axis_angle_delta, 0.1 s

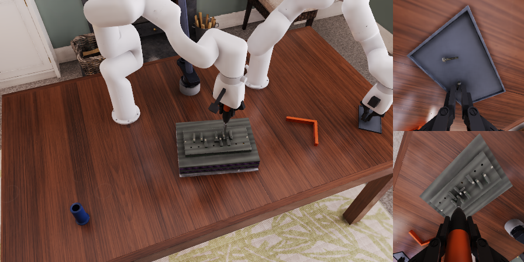R 403 0 1013, 0 -1 -100, -84 -55 0, 30. L 470 665 795, 5 -15 -99, 95 32 0, 10. Camera 1114 -387 1861, -60 23 -77, 35 94 1

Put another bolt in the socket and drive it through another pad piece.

right position: 0.0 0.0 0.1; gripper: 0.0
left position: 0.0 -0.1 -0.4; rotation: -0.25 -0.96 0.13 0.1
